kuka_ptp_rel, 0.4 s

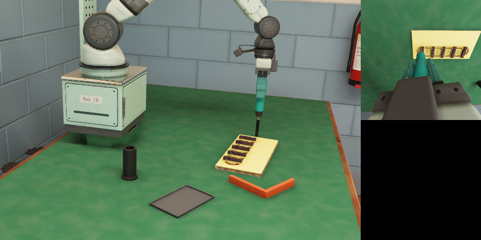R joints -14 43 2 94 -2 43 14, 506 114 186, 0 0 -100, 7 -100 0, 34. Camera 577 -1385 552, -21 93 -31, 97 24 4

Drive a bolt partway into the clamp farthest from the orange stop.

PTP_REL {A1 -0.28, A2 -0.33, A3 -0.02, A4 0.66, A5 0.02, A6 -0.34, A7 0.26}
GRIP(0.3)
